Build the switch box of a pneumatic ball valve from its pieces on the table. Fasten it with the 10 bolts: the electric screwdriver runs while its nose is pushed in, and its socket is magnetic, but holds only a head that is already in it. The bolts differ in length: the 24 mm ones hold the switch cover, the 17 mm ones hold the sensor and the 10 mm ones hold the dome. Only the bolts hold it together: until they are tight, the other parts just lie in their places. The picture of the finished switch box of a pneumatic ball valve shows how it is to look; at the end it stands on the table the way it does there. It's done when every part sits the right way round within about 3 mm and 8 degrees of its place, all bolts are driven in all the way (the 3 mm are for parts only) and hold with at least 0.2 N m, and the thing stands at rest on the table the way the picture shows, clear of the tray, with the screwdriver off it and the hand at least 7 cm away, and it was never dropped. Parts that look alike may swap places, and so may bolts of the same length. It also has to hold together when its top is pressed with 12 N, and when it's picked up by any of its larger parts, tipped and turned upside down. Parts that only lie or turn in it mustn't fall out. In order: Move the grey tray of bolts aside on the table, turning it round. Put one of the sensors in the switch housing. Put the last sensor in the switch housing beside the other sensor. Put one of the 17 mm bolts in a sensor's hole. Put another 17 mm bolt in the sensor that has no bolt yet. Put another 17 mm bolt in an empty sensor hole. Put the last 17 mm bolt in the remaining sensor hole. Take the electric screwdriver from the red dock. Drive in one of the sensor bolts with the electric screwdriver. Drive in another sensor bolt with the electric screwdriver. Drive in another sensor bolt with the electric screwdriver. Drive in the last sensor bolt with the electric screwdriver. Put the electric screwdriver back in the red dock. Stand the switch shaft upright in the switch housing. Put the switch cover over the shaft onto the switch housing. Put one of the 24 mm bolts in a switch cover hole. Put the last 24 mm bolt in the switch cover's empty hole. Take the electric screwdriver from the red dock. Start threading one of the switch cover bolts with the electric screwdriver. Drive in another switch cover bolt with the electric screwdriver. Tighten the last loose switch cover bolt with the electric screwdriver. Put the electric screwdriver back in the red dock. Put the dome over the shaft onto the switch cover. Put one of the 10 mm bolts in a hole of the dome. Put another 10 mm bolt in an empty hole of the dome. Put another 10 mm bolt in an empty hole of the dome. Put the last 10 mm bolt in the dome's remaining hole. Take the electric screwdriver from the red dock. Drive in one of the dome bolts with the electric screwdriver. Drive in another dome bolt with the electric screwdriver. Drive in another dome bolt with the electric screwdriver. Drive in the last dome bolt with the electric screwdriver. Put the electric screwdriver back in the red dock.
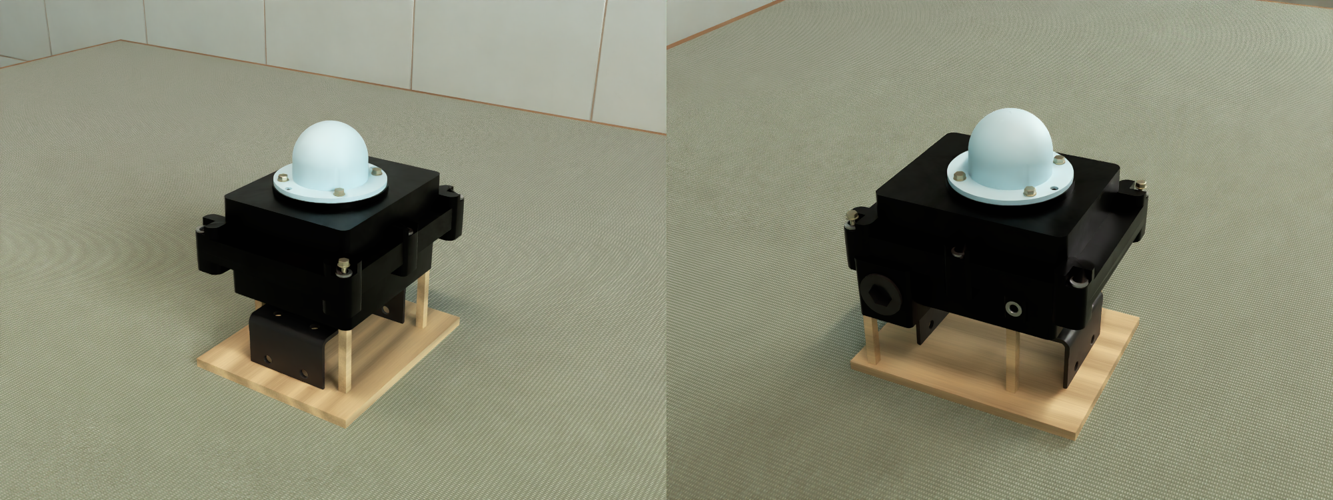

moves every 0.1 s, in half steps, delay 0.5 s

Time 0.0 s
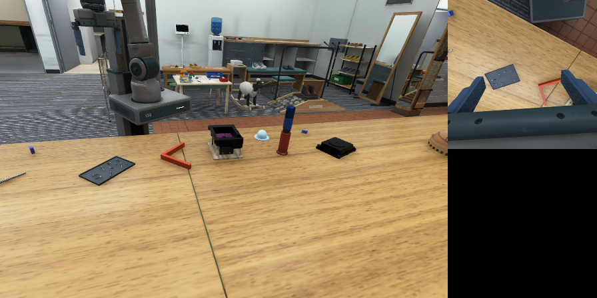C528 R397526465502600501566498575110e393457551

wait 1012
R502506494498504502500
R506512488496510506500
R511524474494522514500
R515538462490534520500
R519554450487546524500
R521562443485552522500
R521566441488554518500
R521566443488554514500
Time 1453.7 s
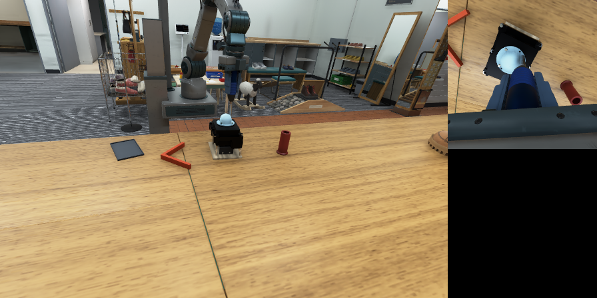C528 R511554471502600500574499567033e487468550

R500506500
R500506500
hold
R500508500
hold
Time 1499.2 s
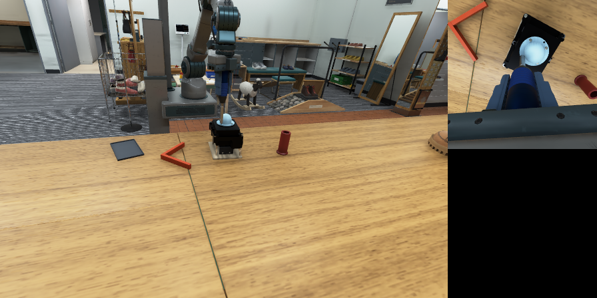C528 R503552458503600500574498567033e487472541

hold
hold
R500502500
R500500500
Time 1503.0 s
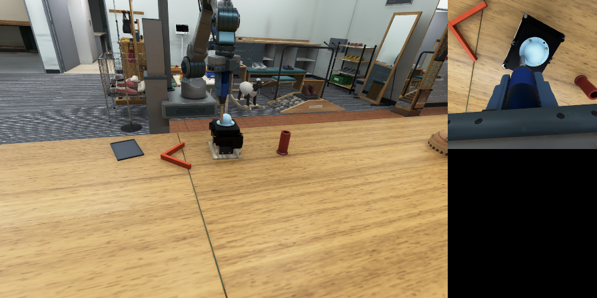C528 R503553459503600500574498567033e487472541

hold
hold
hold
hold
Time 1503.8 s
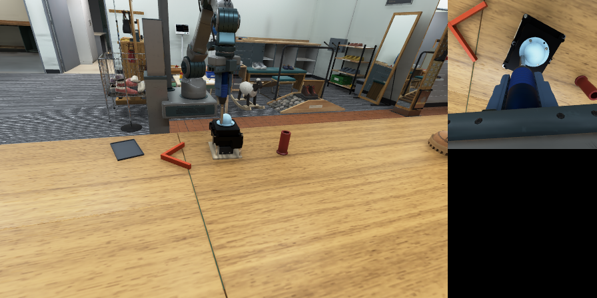C528 R503553459503600500574498567033e487472541

hold
hold
R500506500
R500508500
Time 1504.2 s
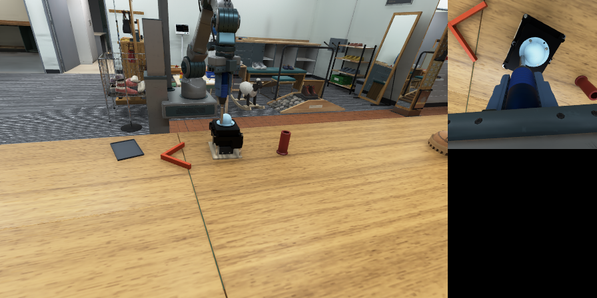C528 R503553459503600500574498567033e487473541

hold
hold
hold
R500506502
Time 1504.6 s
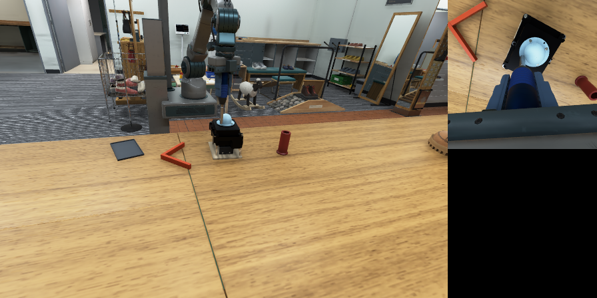C528 R503553459503600500574498567033e487473541

hold
hold
R500508500
hold
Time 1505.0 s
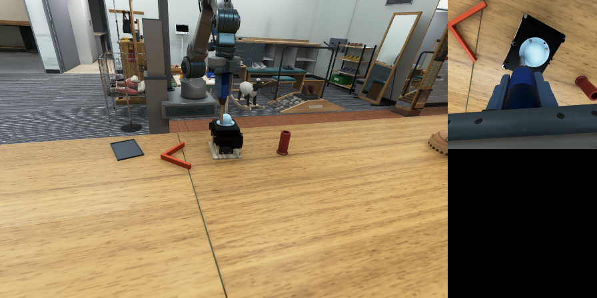C528 R503554459503600500574498567033e487473541

hold
hold
hold
hold
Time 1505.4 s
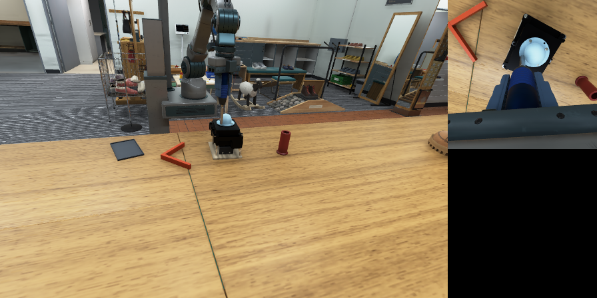C528 R503554459503600500574498567033e487472541

R500508500
hold
hold
hold
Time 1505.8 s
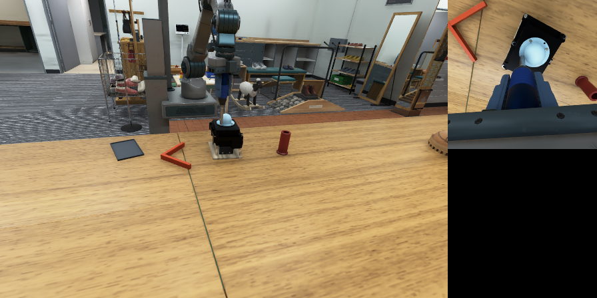C528 R503554459503600500574498567033e487473541

hold
R500508500
hold
R500510500
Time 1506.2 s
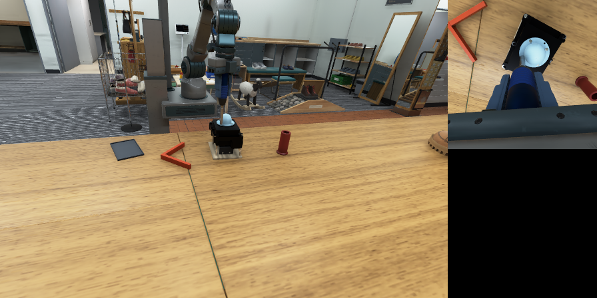C528 R503554459503600500574498567033e487473541

hold
R500510500
R500510500
R500512500
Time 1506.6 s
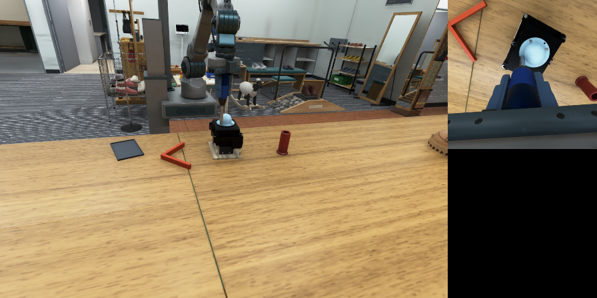C528 R503554459503600500574498567033e487473541

R500498500
hold
hold
R500506500
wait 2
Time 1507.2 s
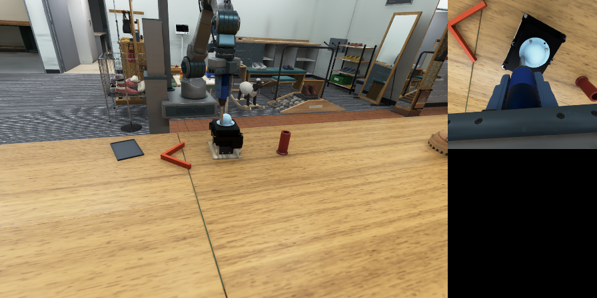C528 R503554459503600500574498567033e487473541

R500502500
R500500500
R498498500
hold
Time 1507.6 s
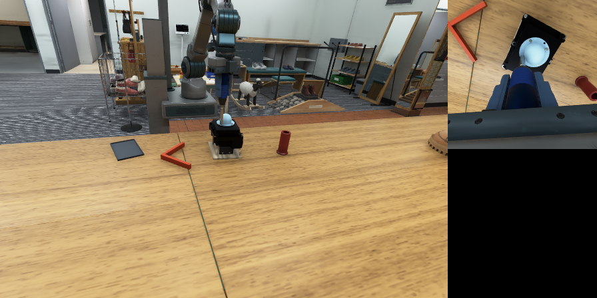C528 R503554459502600500574498567033e487473541

hold
hold
R500500500
hold
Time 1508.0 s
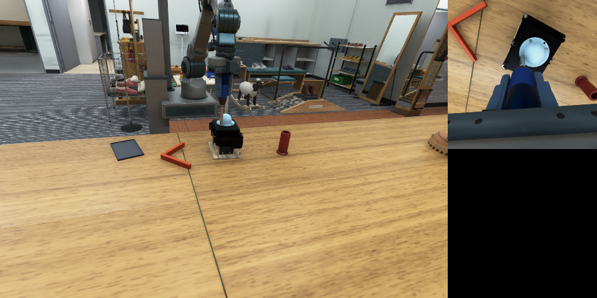C528 R503554459502600500574498567033e487473541

hold
hold
hold
hold
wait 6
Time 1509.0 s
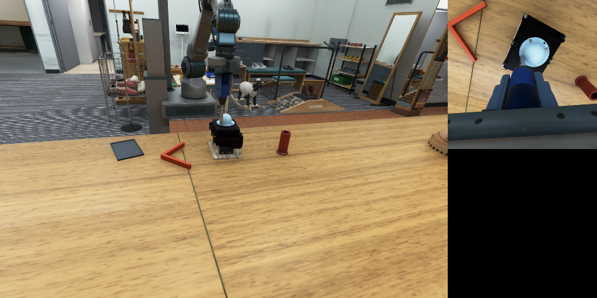C528 R503554459503600500574498567033e487473541

R500502500
R500506500
hold
R500506500
R500506500
hold
R500508500
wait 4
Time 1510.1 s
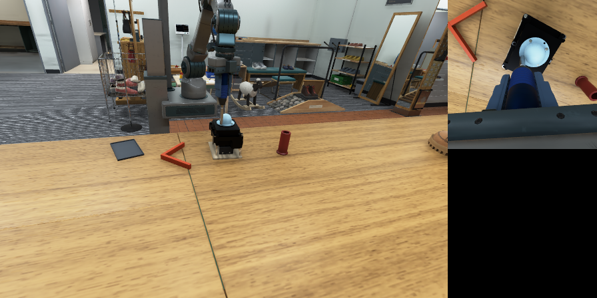C528 R503554459503600500574498568033e487473541

hold
hold
hold
hold
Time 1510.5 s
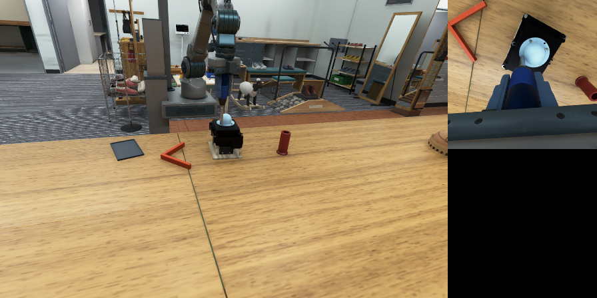C528 R503554459503600500574498567033e487473541

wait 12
R498502500
R498498500
R500490500
R500480500
R504466500
R512462500
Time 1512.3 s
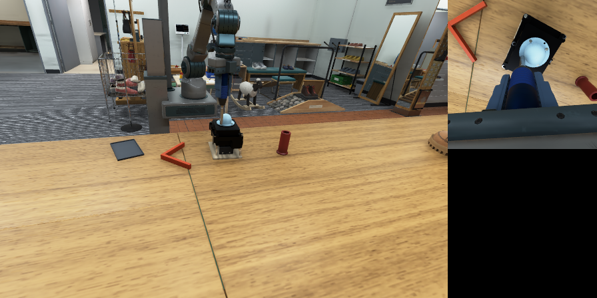C528 R503554459503600500574498567033e487473541

R530470501
R550480501
R574492506
R590502508
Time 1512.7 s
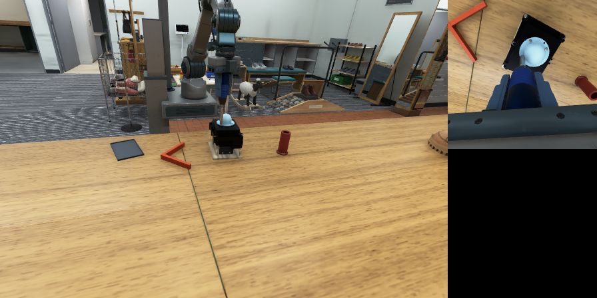C528 R503552458502600500574498567033e487472542

R598508510
R600510512
R602510512
R604512511
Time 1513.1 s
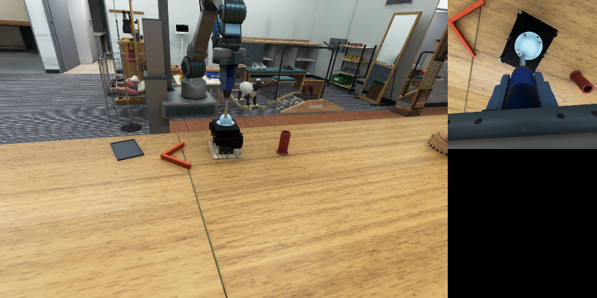C528 R510546459502600500574498567033e490473542

R602514508
R600516508
R600518510
R594520510
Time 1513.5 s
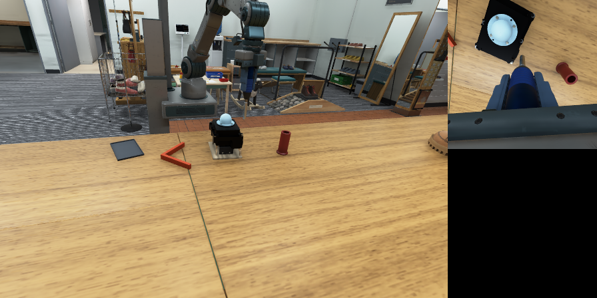C528 R530548461502600500574498567033e498478540

R582522510
R564520508
R542516507
R524510505
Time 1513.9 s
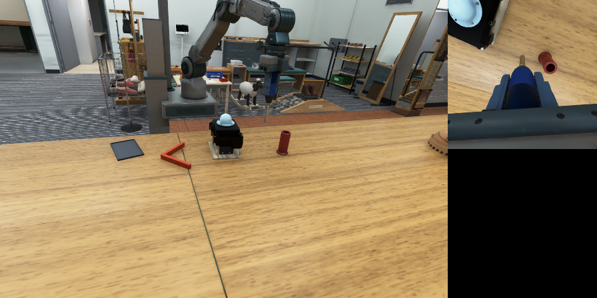C528 R553552463502600500574498567033e509486537

R508504502
hold
hold
hold
